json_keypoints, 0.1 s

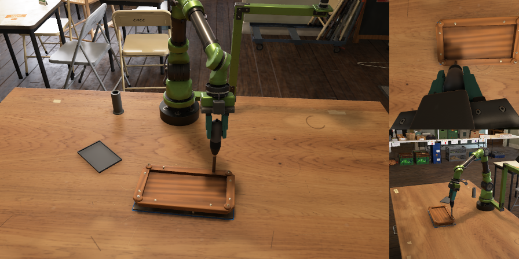R 380 149 206, 25 2 -97, 11 -99 0, 35. Camera 1166 121 830, -79 -4 -61, -6 100 1
{"arm": {"points": [350.2, 146.0, 322.5, 376.7, 176.1, 206.1, 382.6, 121.5, 206.3]}}

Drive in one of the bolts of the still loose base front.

{"arm": {"points": [350.3, 145.9, 319.2, 376.4, 170.9, 202.6, 381.1, 126.5, 202.7]}}
